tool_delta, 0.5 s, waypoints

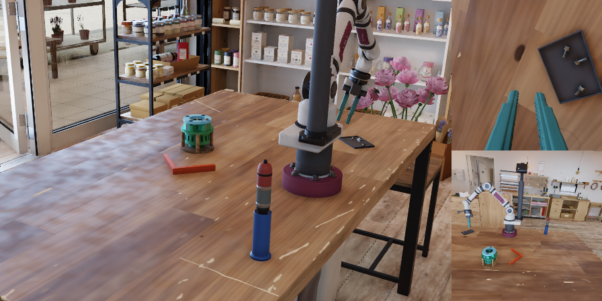R 420 571 1984, -25 97 4, 95 26 -17, 22. Camera 665, 1 33 94, 100 -3 0

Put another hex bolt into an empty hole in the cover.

R504589523483508544500
